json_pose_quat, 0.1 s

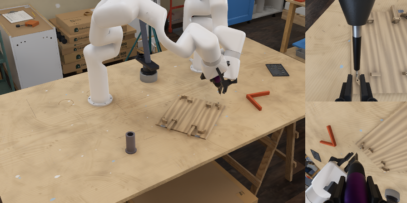R 519 26 248, -29 50 -82, -30 -86 -42, 35. L 454 138 121, 29 -50 -82, -86 -50 0, 12. Camera 1516 -924 983, -71 45 -54, 53 85 0
{"right": {"position": [0.519, 0.026, 0.248], "rotation": [0.243, -0.947, 0.111, 0.181], "gripper": 0.035}, "left": {"position": [0.454, 0.138, 0.121], "rotation": [0.150, 0.827, -0.476, 0.259], "gripper": 0.012}}

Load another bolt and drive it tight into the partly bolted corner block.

{"right": {"position": [0.512, 0.036, 0.258], "rotation": [0.209, -0.960, 0.109, 0.153], "gripper": 0.000}, "left": {"position": [0.461, 0.173, 0.128], "rotation": [0.161, 0.854, -0.433, 0.239]}}
